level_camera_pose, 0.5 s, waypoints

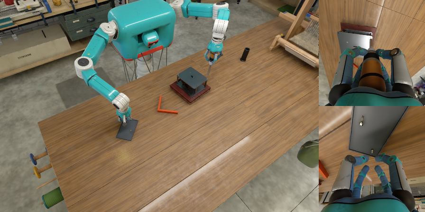R -199 1018 714, -4 97 24, -80 -17 58, 24, tips 0 -19 123, 19 0 123, 0 19 123, -18 0 123. L 322 805 986, 0 100 -2, 100 0 7, 29, tips 0 21 122, 21 0 121, 0 -21 122, -20 0 122. Base. Camera 1845, 0 79 62, 100 0 0
R450755428496597524420483558024t500500500i500500500m500500500r500500500 L581701497500600498600500507029t500500500i500500500m500500500r500500500 B500500500

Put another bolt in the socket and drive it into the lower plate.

R450755429497597524420483557025 L580701497501600498600500507014t501480489i468499479m509531480r521498489
